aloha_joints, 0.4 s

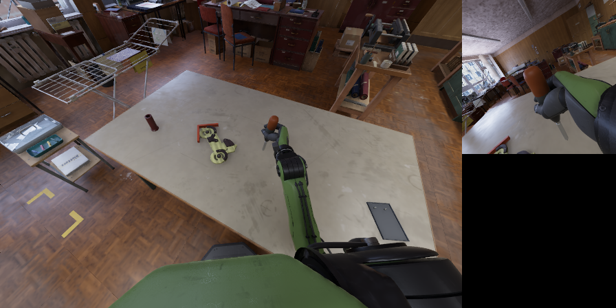R joints -1 12 124 -46 78, 564 -183 988, 75 52 -41, 62 -76 18, 2, tips 15 45 122, 23 63 123, 7 61 124, -10 44 57. Torso joints 701. Base. Head -5 54. Camera 123 -7 1446, 59 -5 -81, -9 -100 0
[-0.014, 0.201, 2.158, -0.799, 1.368, 0.02, 0.015, 0.045, 0.122, 0.023, 0.063, 0.123, 0.007, 0.061, 0.124, -0.010, 0.044, 0.057, 0.701, 0.000, 0.000, 0.000, -0.086, 0.941]

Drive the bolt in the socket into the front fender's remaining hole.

[0.034, 0.002, 2.128, -0.816, 1.152, 0.00, 0.017, 0.065, 0.113, 0.023, 0.058, 0.122, 0.006, 0.050, 0.118, -0.010, 0.043, 0.057, 0.701, 0.000, 0.000, 0.139, -0.087, 0.940]
